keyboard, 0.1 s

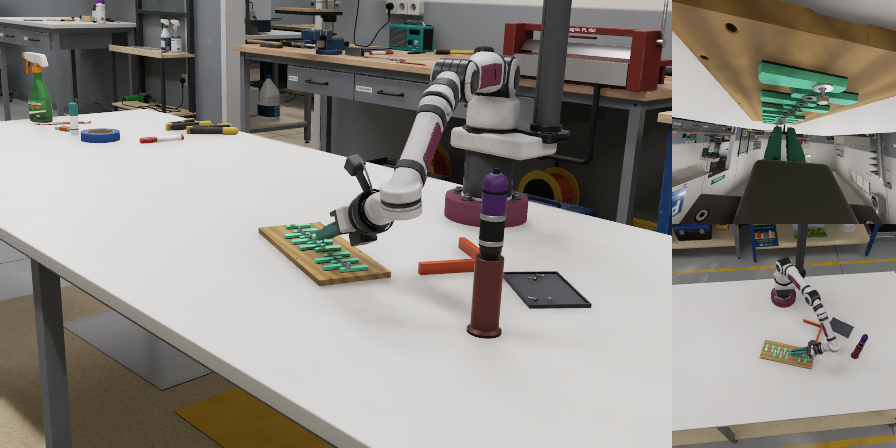R -7 406 1358, -45 46 77, -86 0 -50, 6. Camera 1213, 1 27 96, 100 -2 0

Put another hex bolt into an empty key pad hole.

> f1 x1
